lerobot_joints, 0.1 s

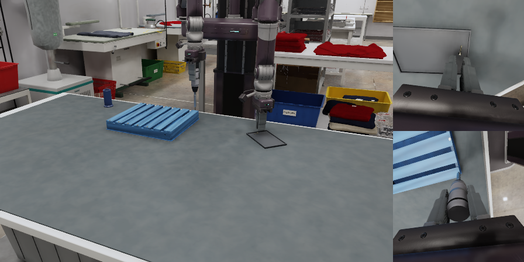R joints -28 29 40 110 -8 2 -49, 307 -57 195, 0 -1 -100, -100 9 0, 33. L joints 13 66 33 84 13 -2 99, 374 262 35, 0 1 -100, -82 -57 -1, 12. Torso joints 861. Base. Camera 1628 515 532, -85 -36 -38, -39 92 0
{"right_j1.pos": -28.3, "right_j2.pos": 28.8, "right_j3.pos": 39.7, "right_j4.pos": 110.0, "right_j5.pos": -7.8, "right_j6.pos": 1.5, "right_j7.pos": -48.9, "right_grip.pos": 35, "left_j1.pos": 12.8, "left_j2.pos": 65.7, "left_j3.pos": 32.8, "left_j4.pos": 83.8, "left_j5.pos": 13.3, "left_j6.pos": -2.4, "left_j7.pos": 98.6, "left_grip.pos": 13, "t1.pos": 860.6, "forward.pos": 0.0, "left.pos": 0.0, "turn_left.pos": 0.0}

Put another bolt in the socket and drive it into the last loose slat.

{"right_j1.pos": -28.2, "right_j2.pos": 28.5, "right_j3.pos": 40.4, "right_j4.pos": 109.6, "right_j5.pos": -8.2, "right_j6.pos": 1.6, "right_j7.pos": -48.6, "right_grip.pos": 0, "left_j1.pos": 12.8, "left_j2.pos": 65.7, "left_j3.pos": 32.9, "left_j4.pos": 83.7, "left_j5.pos": 13.3, "left_j6.pos": -2.4, "left_j7.pos": 98.7, "left_grip.pos": 13, "t1.pos": 860.8, "forward.pos": 0.0, "left.pos": 0.0, "turn_left.pos": 0.0}
